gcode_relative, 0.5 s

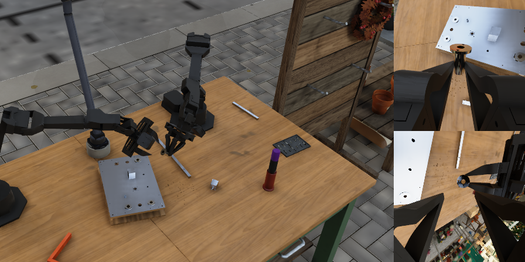R 329 52 986, 20 64 -75, -16 77 61, 48. L 334 124 929, 19 -62 -76, -96 4 -27, 15. Camera 1455 -764 2194, -58 52 -63, 63 77 7

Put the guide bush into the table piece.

T1 G91 G1 X-0.1 Y0.6 Z0.2 A0.1 B-0.1 C0.0 S48.0
T2 G91 G1 X-0.3 Y-12.3 Z5.4 A-2.6 B1.5 C1.2 S5.1
